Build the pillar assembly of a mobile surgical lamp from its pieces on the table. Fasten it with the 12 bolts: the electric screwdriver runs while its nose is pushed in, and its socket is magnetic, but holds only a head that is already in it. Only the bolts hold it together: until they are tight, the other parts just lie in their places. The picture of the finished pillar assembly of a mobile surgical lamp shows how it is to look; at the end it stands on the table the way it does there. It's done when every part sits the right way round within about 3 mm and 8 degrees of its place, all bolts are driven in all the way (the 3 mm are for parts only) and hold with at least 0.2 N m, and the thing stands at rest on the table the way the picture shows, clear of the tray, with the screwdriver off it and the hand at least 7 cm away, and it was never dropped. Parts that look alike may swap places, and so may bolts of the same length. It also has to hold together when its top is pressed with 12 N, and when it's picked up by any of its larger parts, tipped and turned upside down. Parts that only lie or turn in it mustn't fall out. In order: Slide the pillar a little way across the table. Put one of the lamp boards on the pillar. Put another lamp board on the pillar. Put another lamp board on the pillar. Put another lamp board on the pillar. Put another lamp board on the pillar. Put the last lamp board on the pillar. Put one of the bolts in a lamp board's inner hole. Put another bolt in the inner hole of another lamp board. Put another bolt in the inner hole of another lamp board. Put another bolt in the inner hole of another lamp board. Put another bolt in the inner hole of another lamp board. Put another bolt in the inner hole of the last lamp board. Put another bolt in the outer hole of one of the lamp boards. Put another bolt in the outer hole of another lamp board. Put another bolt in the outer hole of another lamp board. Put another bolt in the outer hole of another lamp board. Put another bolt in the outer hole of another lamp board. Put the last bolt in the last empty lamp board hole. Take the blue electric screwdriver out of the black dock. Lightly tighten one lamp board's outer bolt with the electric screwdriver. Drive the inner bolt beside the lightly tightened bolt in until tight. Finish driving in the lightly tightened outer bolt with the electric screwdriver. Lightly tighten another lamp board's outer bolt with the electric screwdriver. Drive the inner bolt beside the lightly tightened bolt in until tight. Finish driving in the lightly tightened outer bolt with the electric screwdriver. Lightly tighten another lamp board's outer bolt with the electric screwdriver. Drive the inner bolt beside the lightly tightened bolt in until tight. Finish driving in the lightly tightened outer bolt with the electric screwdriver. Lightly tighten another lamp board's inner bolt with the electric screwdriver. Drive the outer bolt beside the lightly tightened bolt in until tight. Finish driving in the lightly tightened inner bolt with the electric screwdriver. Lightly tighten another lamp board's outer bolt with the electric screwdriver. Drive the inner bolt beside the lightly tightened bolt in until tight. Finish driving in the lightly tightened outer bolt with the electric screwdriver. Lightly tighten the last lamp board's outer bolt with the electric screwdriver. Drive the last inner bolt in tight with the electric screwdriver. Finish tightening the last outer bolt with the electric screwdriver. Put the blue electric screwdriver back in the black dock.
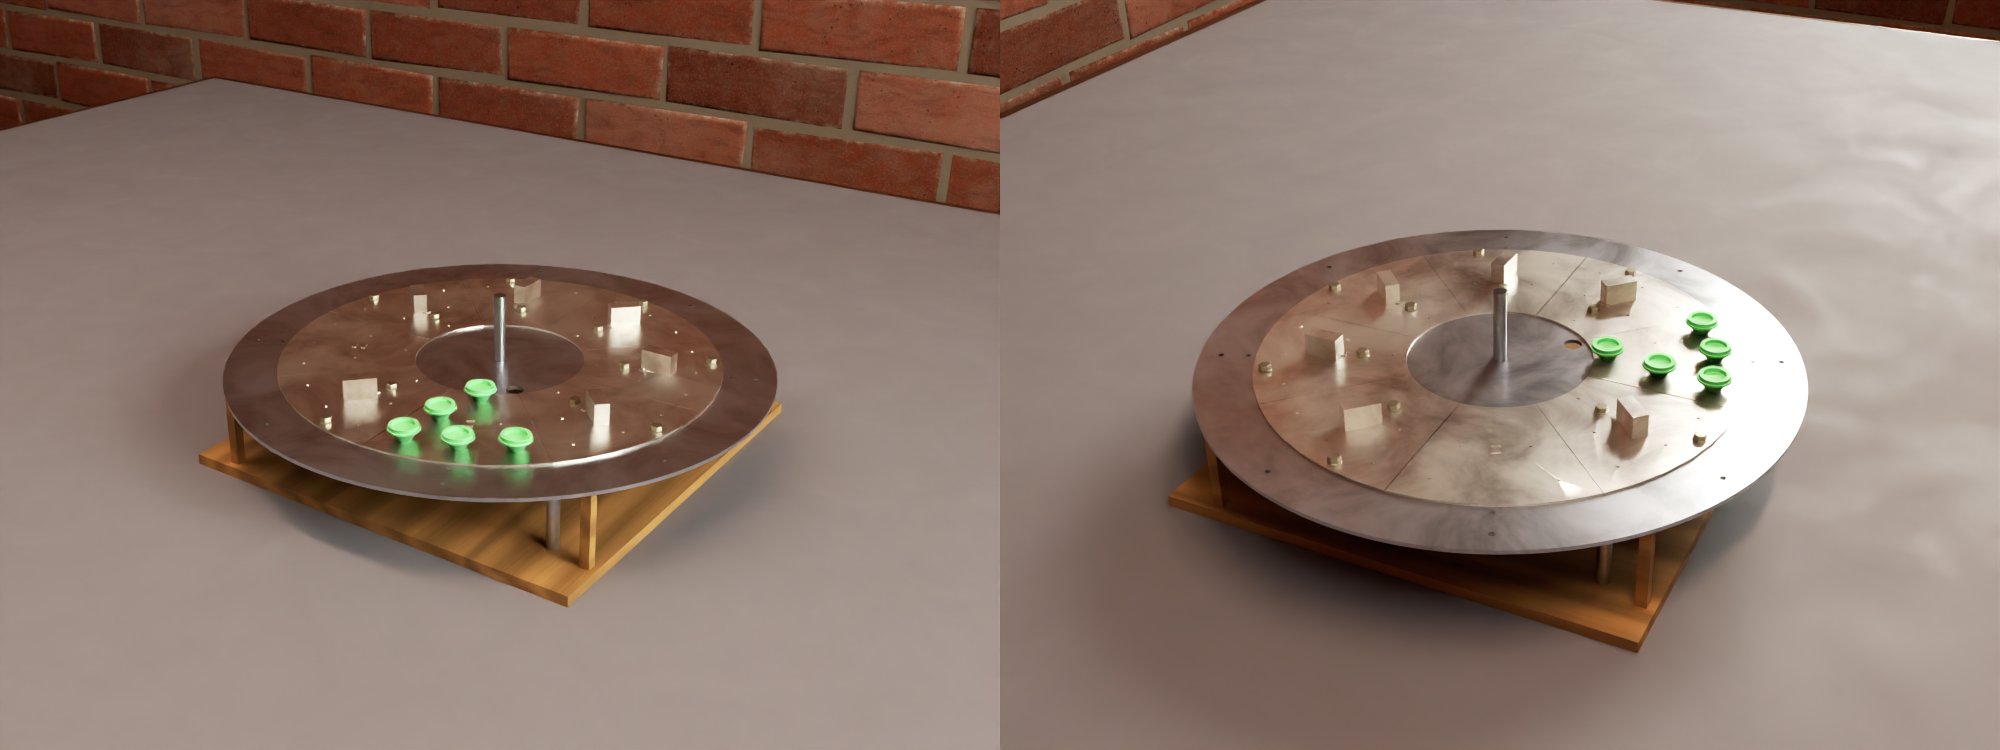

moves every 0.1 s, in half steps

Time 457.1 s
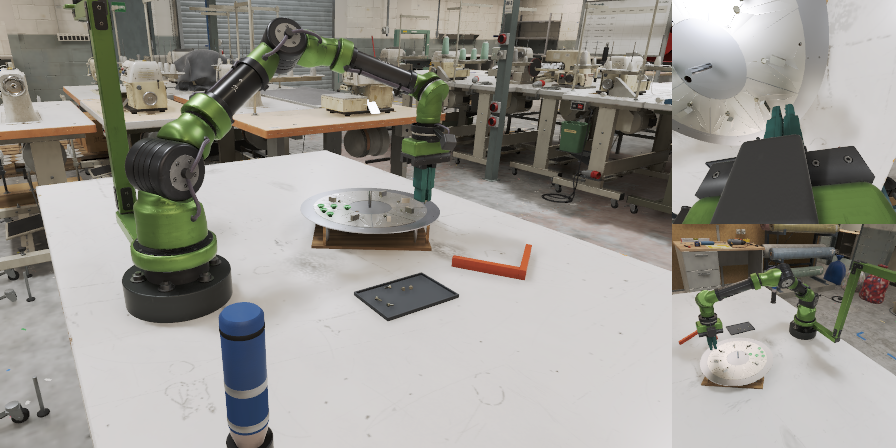C520 R550578506500600500587500549006e479500482

hold
hold
hold
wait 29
R500504500
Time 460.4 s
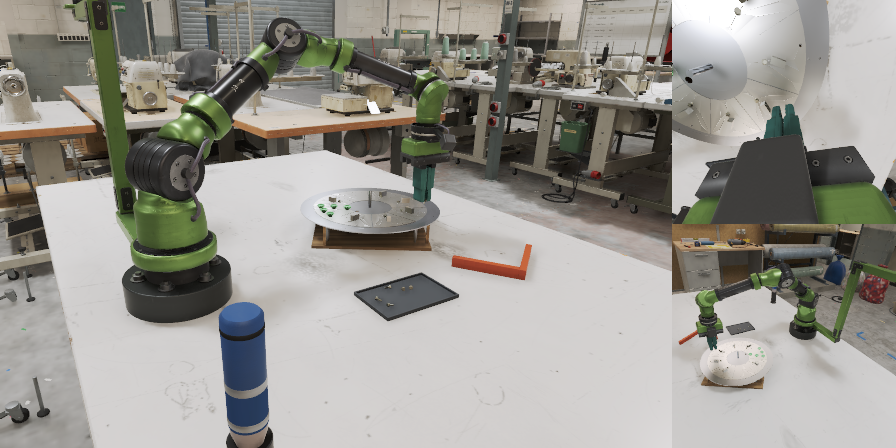C520 R550578507500600500587500550006e479500482

R503510501
R503514501
R500516500
R499516498
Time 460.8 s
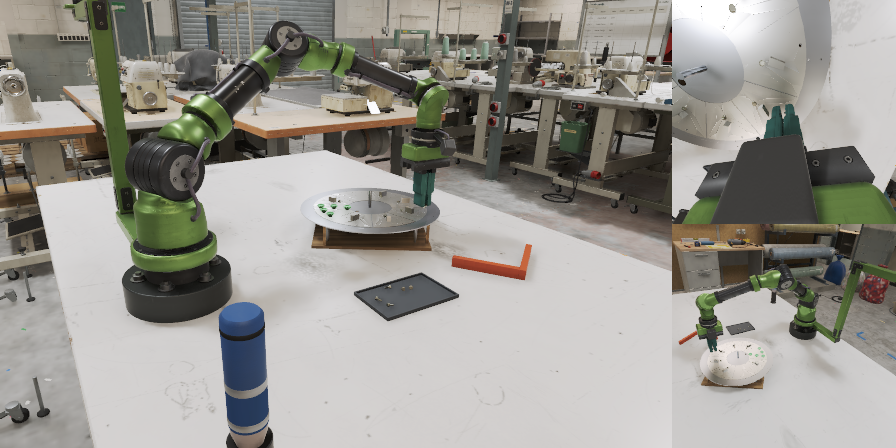C520 R550581507500600500587500550006e479501483

R500510500
R500504500500502500500
hold
hold
R500500500
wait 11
R501502502
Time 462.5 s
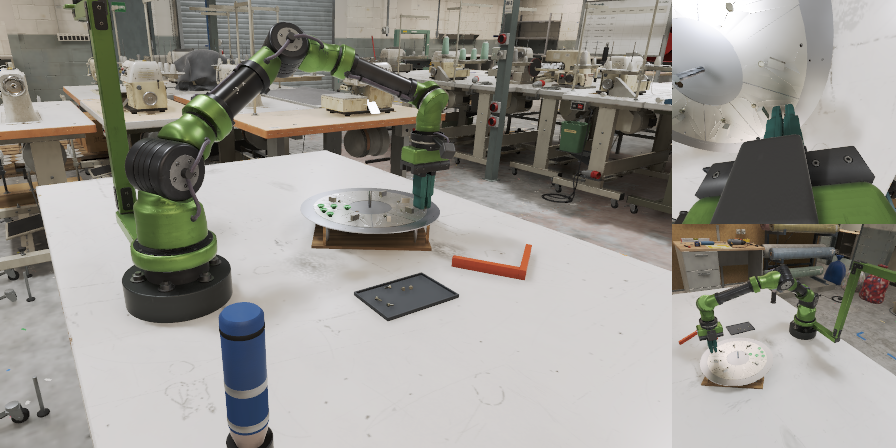C520 R550582507500600500587500549006e480501483

R501504502
R500506500
R500506500
hold
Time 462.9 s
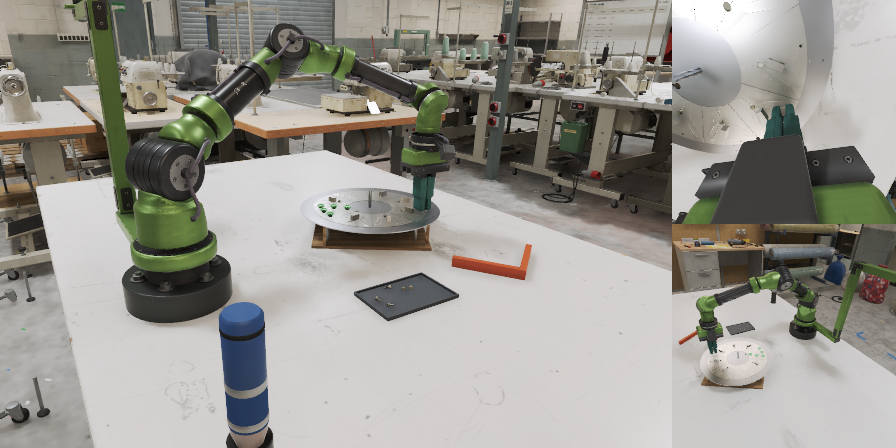C520 R550583507500600500587500549006e480502483

hold
hold
R500502500
hold
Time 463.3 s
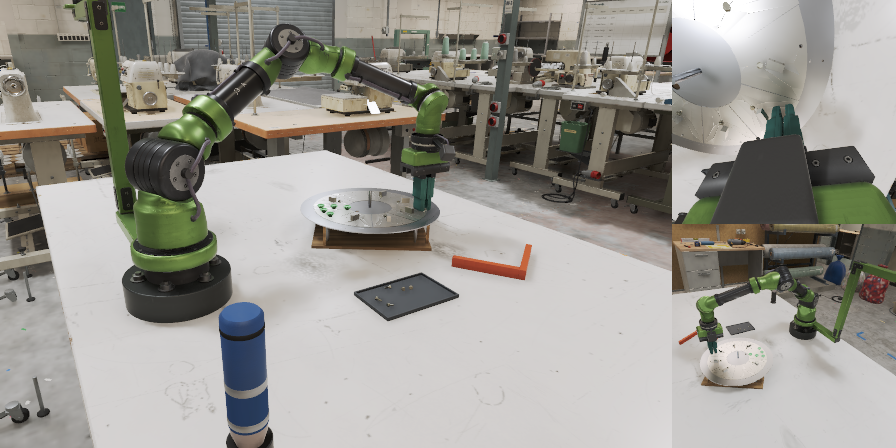C520 R550583507500600500587500549006e480502483

R500502500
hold
hold
hold
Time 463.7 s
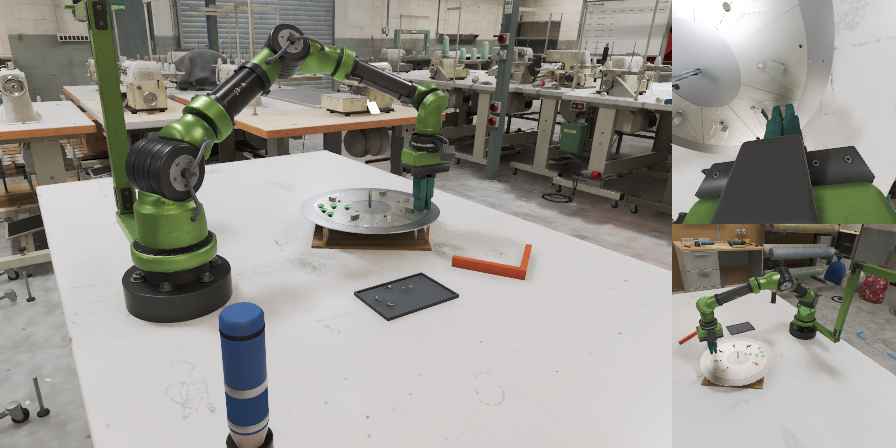C520 R550583507500600500587500549006e480502484

hold
hold
R498502501
hold
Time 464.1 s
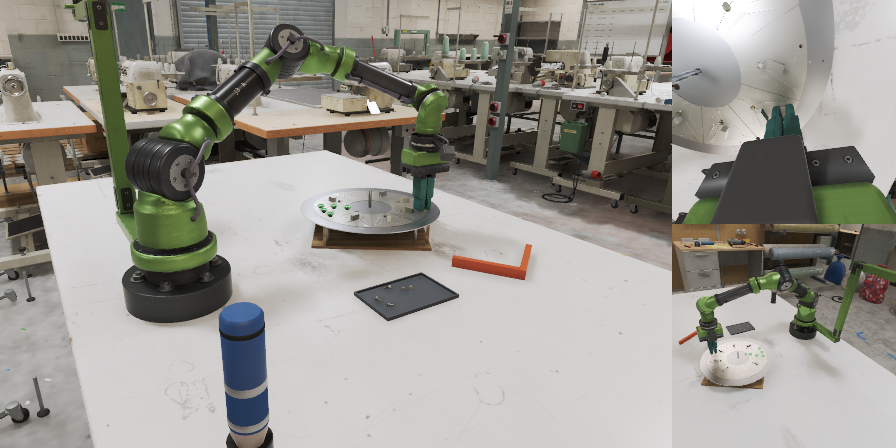C520 R550583507500600500587500549006e480502484

R498502501
R499502498500500500514
R499500498500500500507
hold
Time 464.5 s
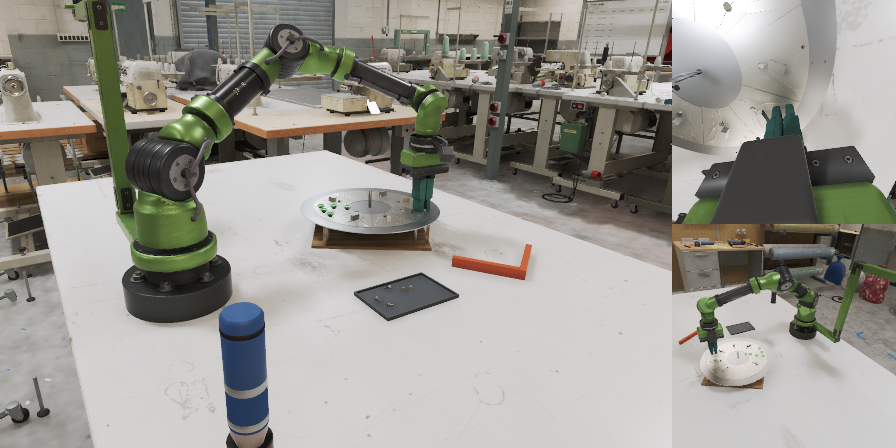C520 R550584507500600500587500549006e480502484

hold
R500500500
hold
hold
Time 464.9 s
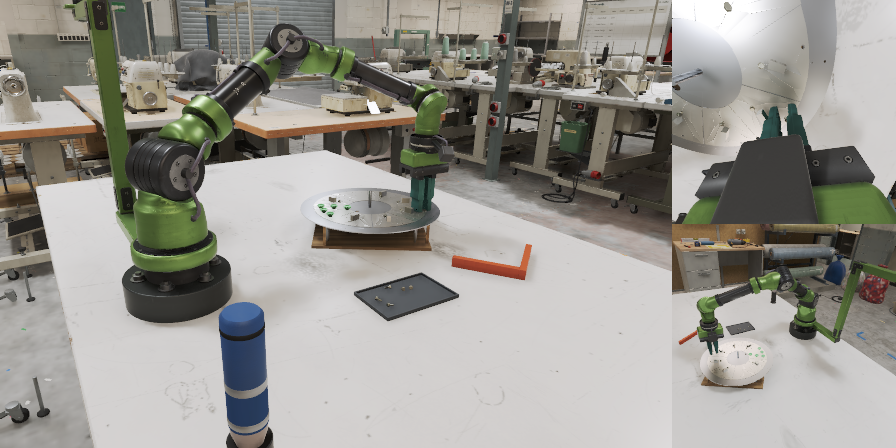C520 R550583507500600500587500549013e479502484

hold
hold
hold
hold
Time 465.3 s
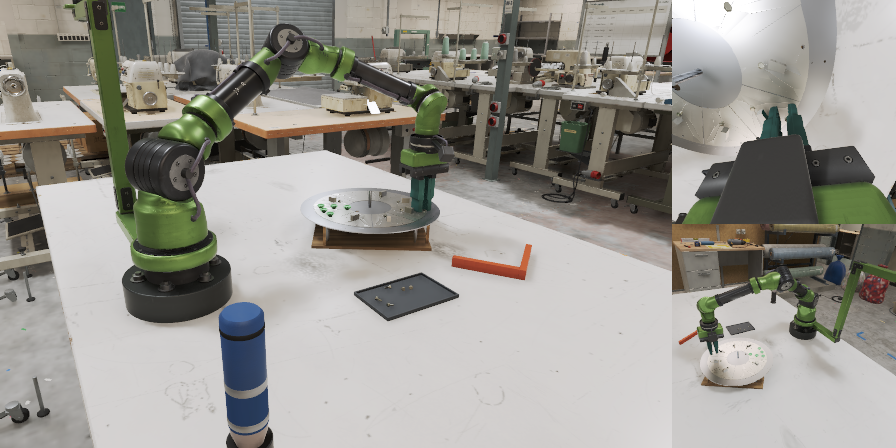C520 R550583507500600500587500549013e479502484

hold
hold
hold
hold
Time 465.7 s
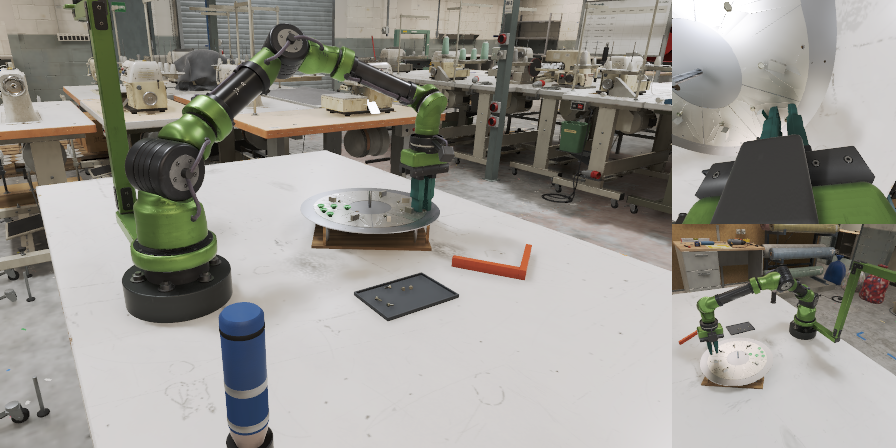C520 R550583507500600500587500549013e479502484

hold
hold
hold
hold
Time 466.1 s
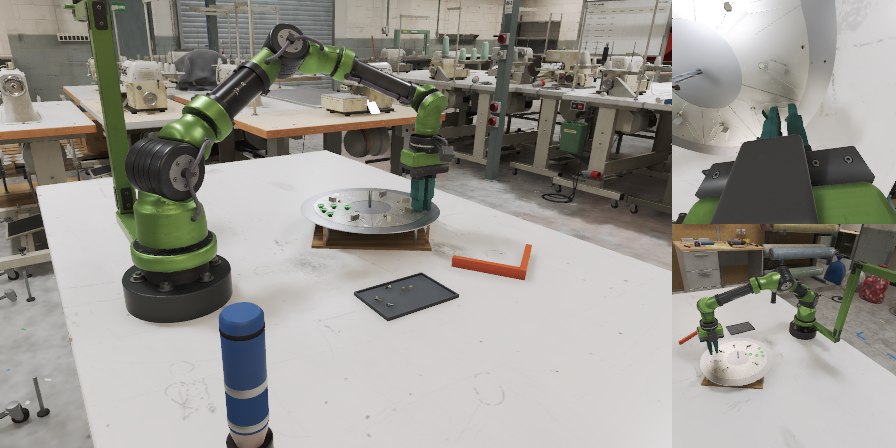C520 R550583507500600500587500549013e479502484

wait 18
R500498500
R500496500
R500490500
R500484500
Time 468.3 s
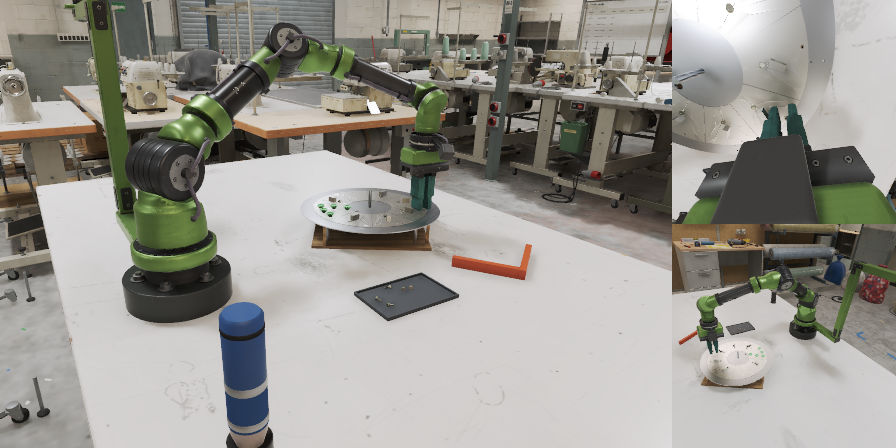C520 R550582507500600500587500549013e479502483

R500478496501496502500
R498474487500494504497
R496474473501490511507
R492476461503484516500
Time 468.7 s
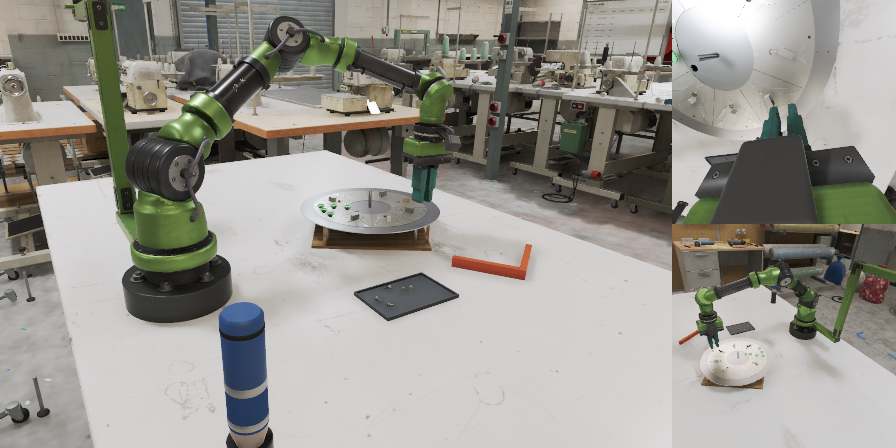C520 R549577502494600501584504554013e480499481

R489480450507478519500
R483488444508474521500
R482494440507474523500
R482500440510474524500
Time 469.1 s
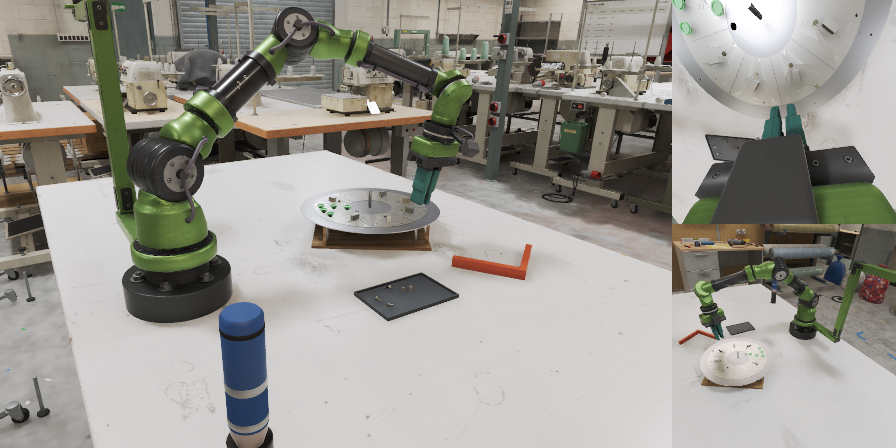C520 R546574490478597504571513569010e485496473

R479504439511474523500
R478510437511474523500
R478516437511474523500
R478518437511474523500
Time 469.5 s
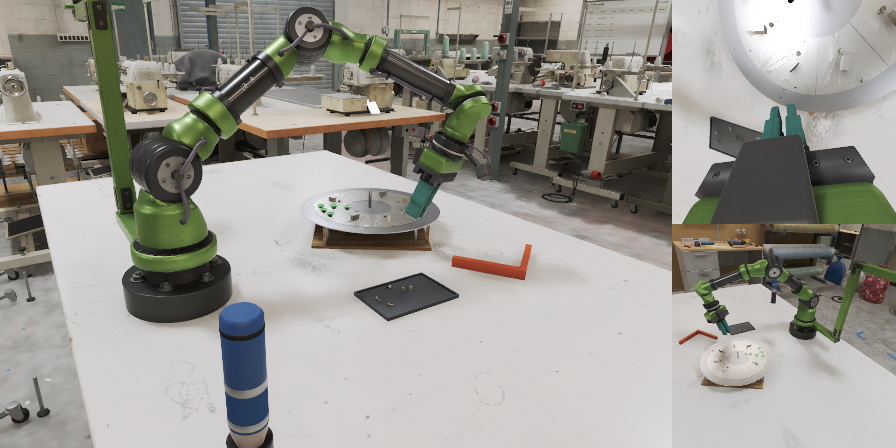C520 R541577477460592506553517583010e491496466

R479518439511476523500
R479520439511476523500
R479520439513474522500
R477520440515474522500
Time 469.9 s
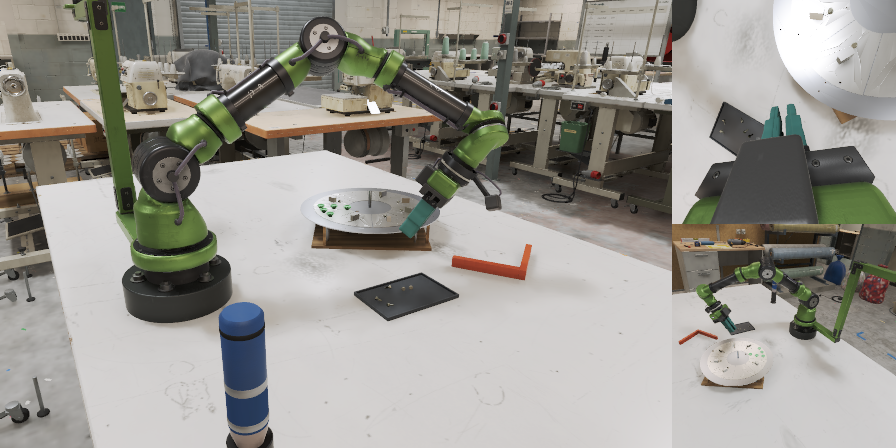C520 R536581463444583506533515593010e497500460

R477520440512474521500
R476516438512474521500
R476516438513474522500
R475516439513476522500
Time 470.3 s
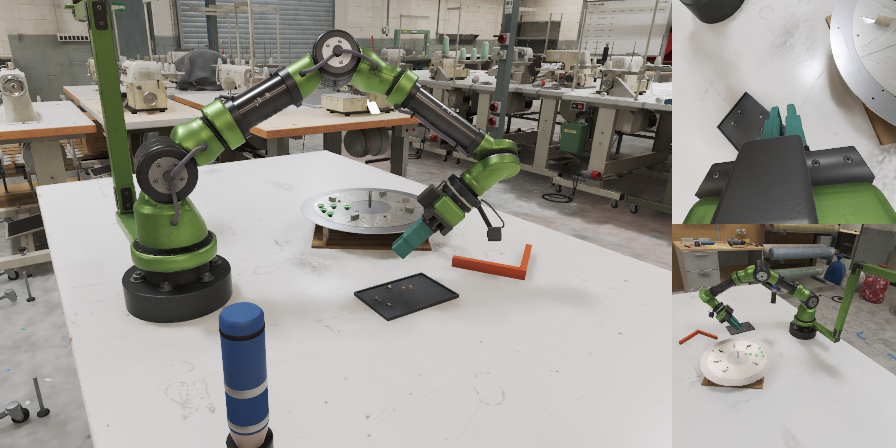C520 R531585450430572502512509599010e503504455

R475514445514478520500
R477512449513482518500
R482510460510486515500
R488506475505490511500
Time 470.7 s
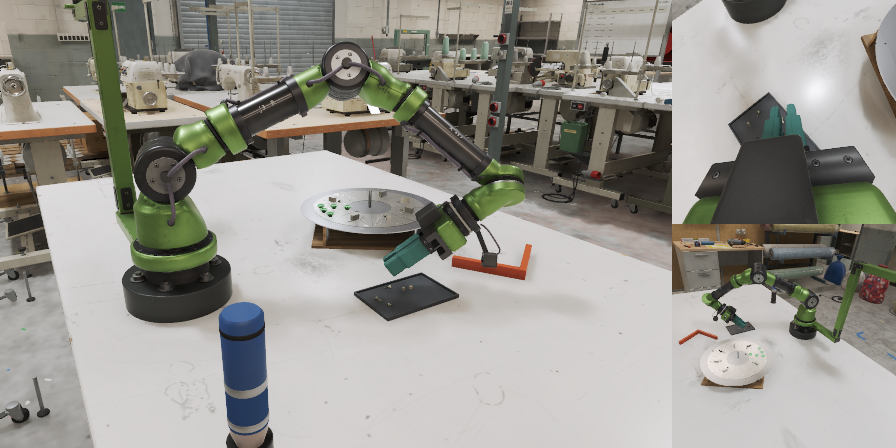C520 R526587440422562498499501600010e507508451

R494502487
hold
R499500498500500500500
R500500500
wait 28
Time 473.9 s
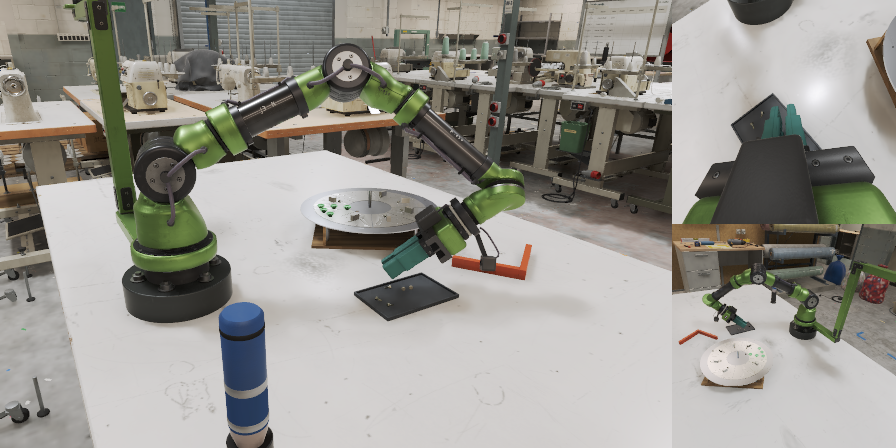C520 R526587439421562498497500600010e507509451

R500504500
R498508501
R498514501
R499520498500502500500
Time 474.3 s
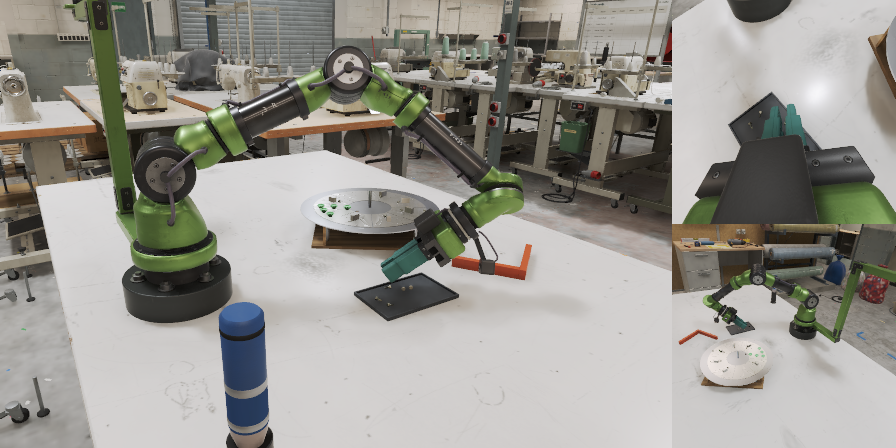C520 R525590439421562498498500600010e508510451

R499520498
R499516498
R500512500
R500508500
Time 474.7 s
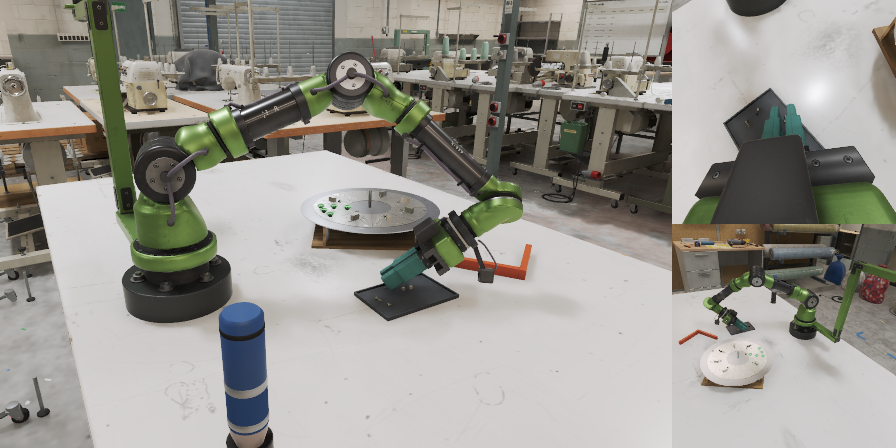C520 R525593439421562498498500600010e509512451

hold
R500506500
hold
hold
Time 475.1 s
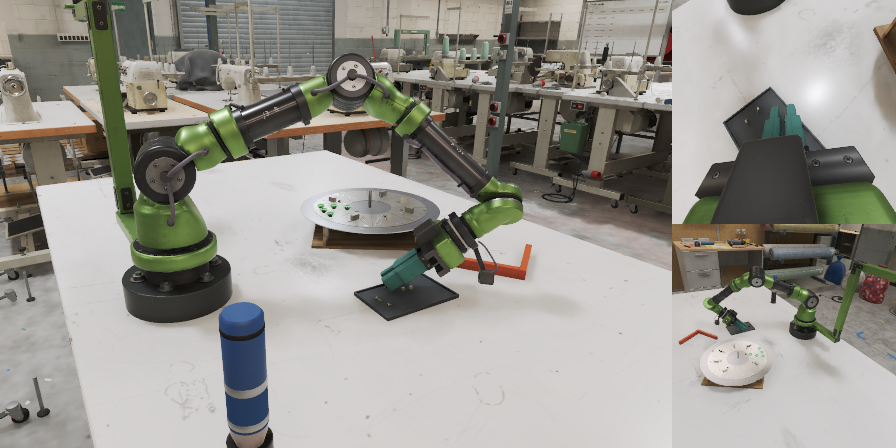C520 R525593439421562498498500600010e509513451

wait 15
R498500501500500500490
hold
hold
hold
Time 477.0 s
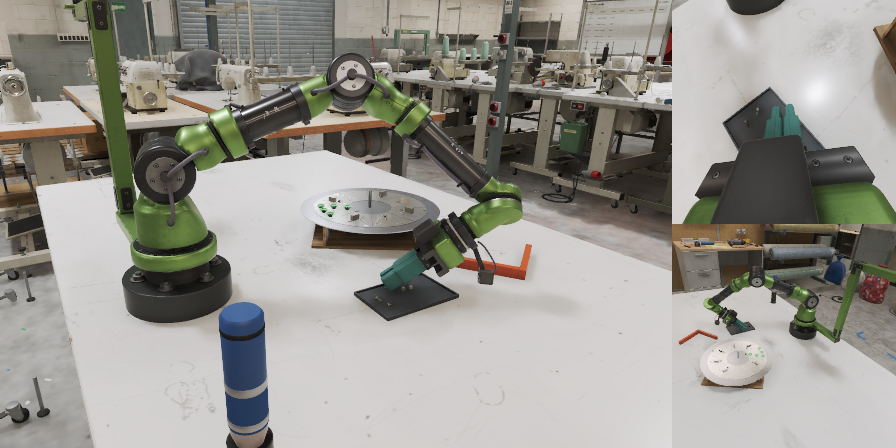C520 R525593439421562498498500600006e509512451

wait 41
R500498500
R500494500
R500488500
R500482500
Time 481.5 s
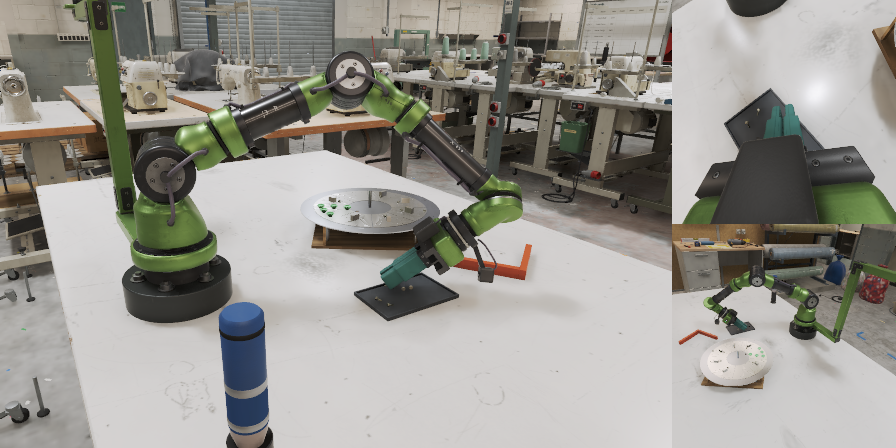C520 R525592439421562498498500600006e508512451

R501480502501502497500
R501480506504506494500
R502484513508510489500
R502488517512516483500
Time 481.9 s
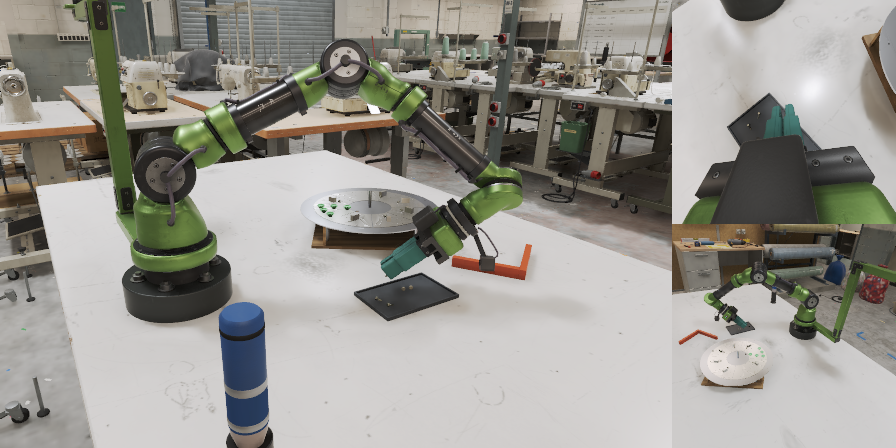C520 R525588440424565504502497600006e506507450

R503492521516520479500
R507494523517520476500e476456483
R509494522516520474500
R511494523516520474500
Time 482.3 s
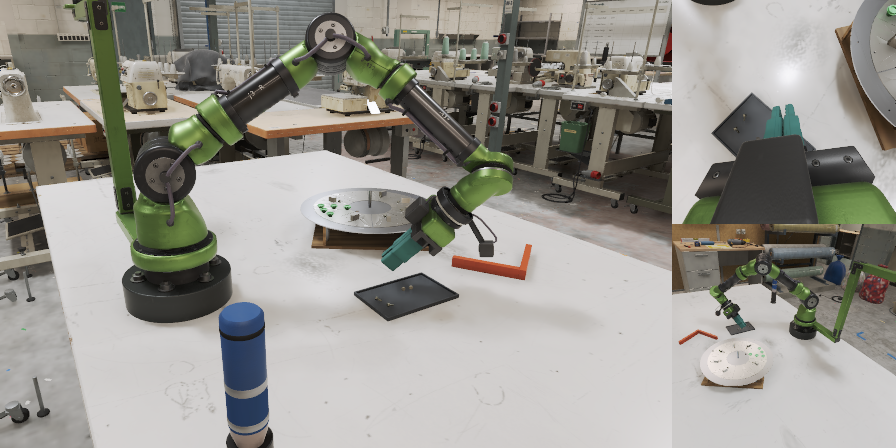C520 R527586445439576522515484597006e501497447

R513494522518520473500
R513494522518520473500
R513494522517520472500
R516494523517520472500
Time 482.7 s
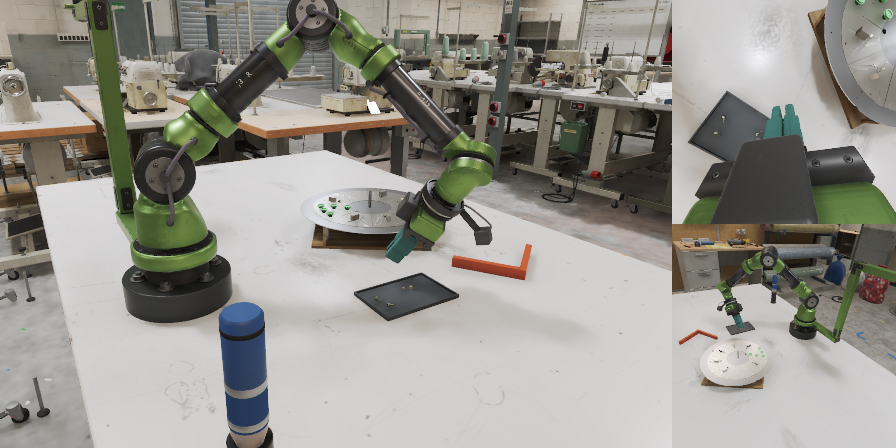C520 R530585450460582541525467591006e495490445

R517492525517518472500
R518490527518518473500
R519490526515520472500
R521490525515522472500
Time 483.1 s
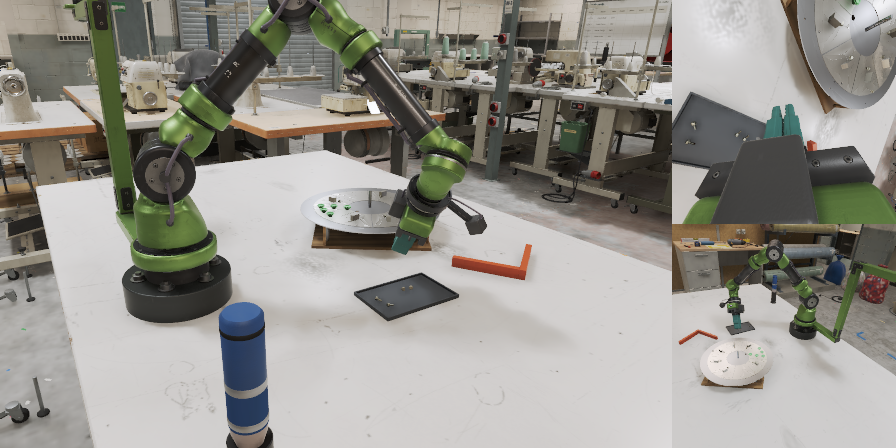C520 R534583456485582555529450582006e489483443

R521490525514522473500
R520490523511522472500
R521490525509524473500
R523490524506528475500
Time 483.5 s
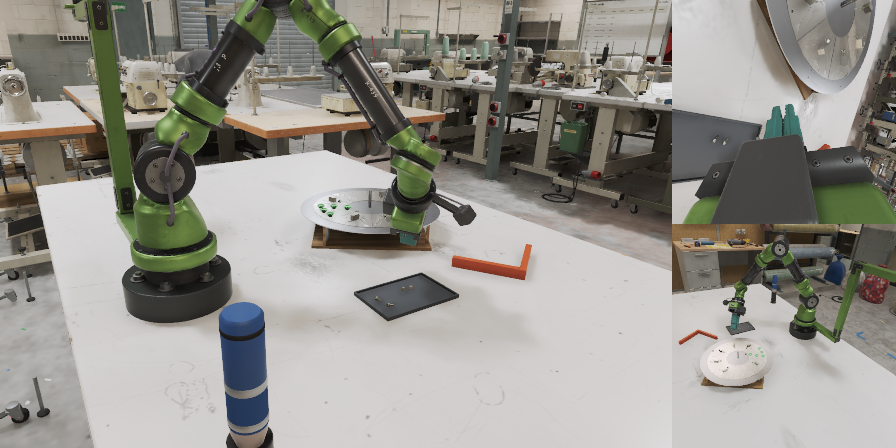C520 R538581461512577563530437572006e483479442

R524490522503530479500
R520490519499530480500
R517492516497532486500
R510494515495536489500
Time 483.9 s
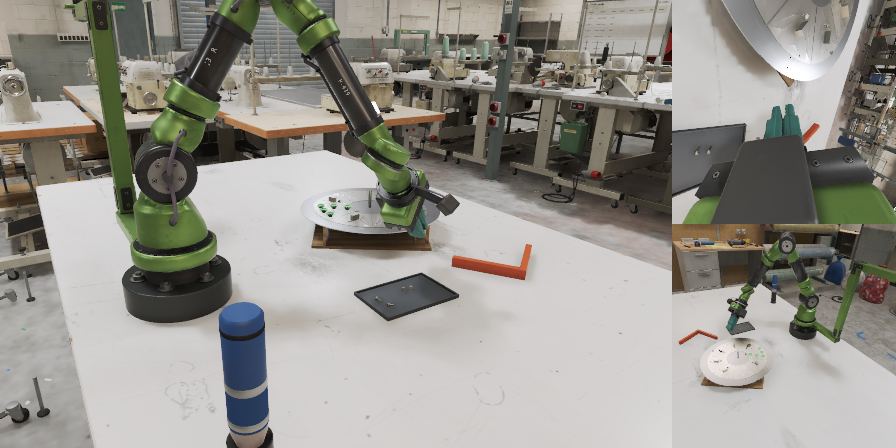C520 R543579465537573557537432564006e476475443

R506496517495536494500
R502498517493536499500
R501496520493536504500
R501492524491536504500
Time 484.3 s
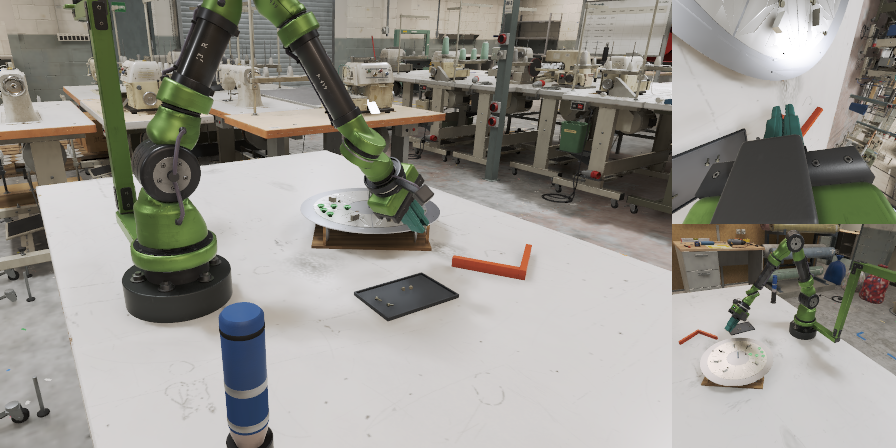C520 R544578469552575541552435555006e469472446

R500490527492536506500
R500486527495536507500
R502482526495536507500
R504480527494536505500
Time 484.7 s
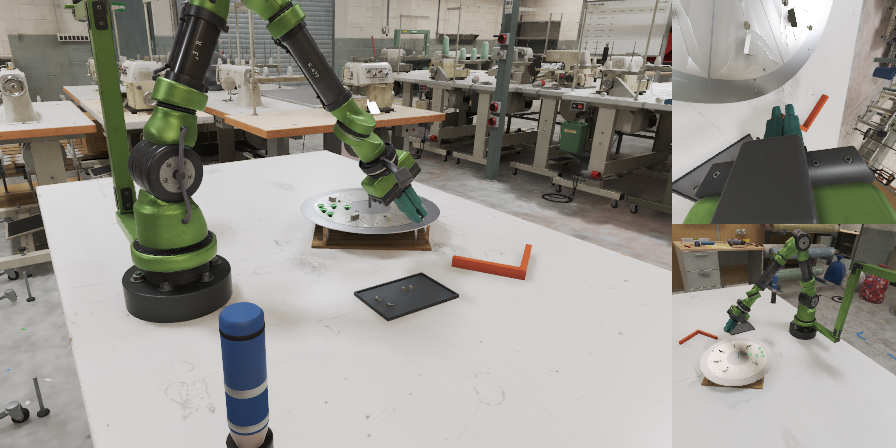C520 R544575475556580522569440542006e463471448

R503480525494538505500
R502482523495536507500
R501486520495534512500
R499492516495532516500
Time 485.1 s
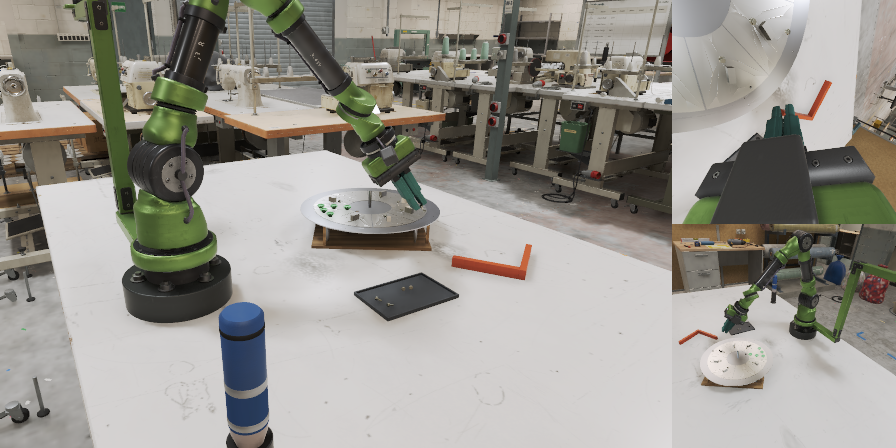C520 R544572480555584503581446524006e463471450

R495500512494530521500
R491508509494526525500
R487514509496520529500
R486518512501516533500
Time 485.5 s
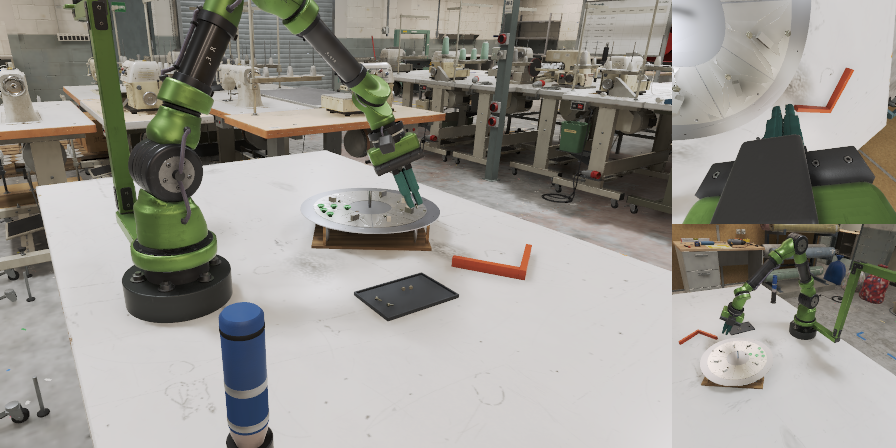C520 R542573482538592490592463508006e468474453

R483520515504512536500
R481520516509508536500
R484518517511506532500
R486514518511504528500
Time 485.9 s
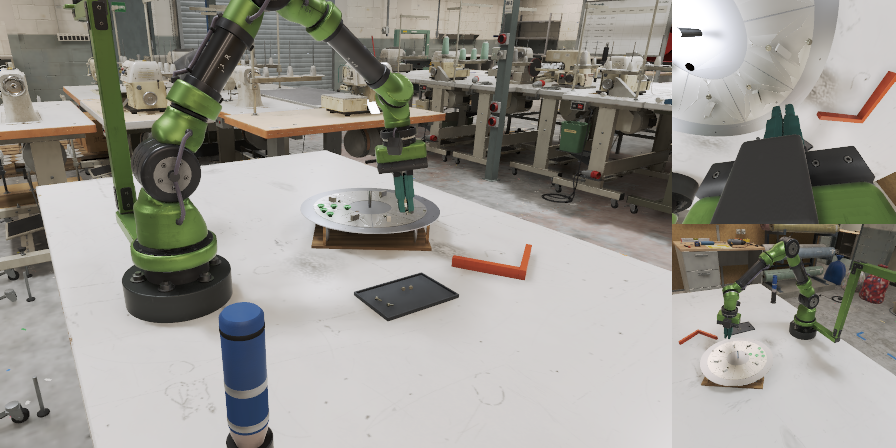C520 R539577486512599494599488500006e477478453

R490508516511502522500
R495504512509500513500
R499500507506500508500
hold
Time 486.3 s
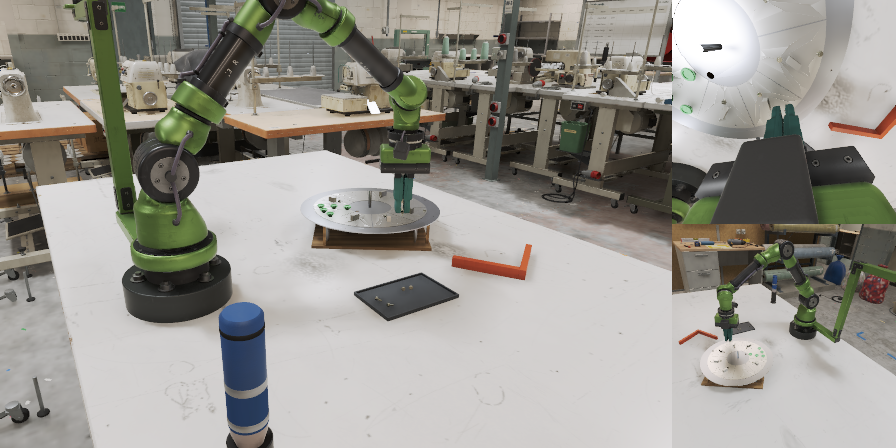C520 R537578489500600500600500499006e481480452

hold
hold
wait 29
R500502500
R500506500
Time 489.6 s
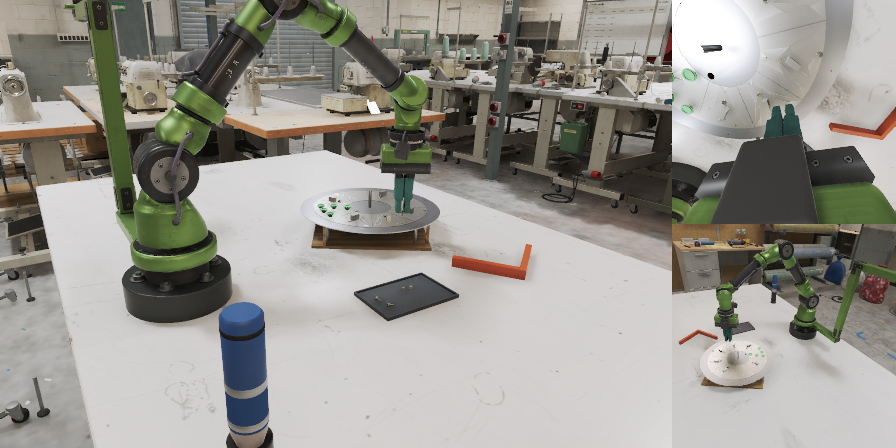C520 R537578489500600500600500499006e481481452

R500510500
R500514500
R500516500
R500512500
